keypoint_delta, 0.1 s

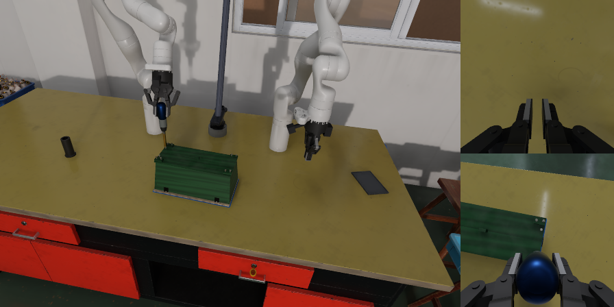R -235 501 974, -2 90 -43, -100 0 4, 35. L 310 577 836, 0 100 0, 0 0 100, 11. Camera 809, 3 58 82, 100 -5 0

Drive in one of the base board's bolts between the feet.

R500501500490500500510500500 L500500500
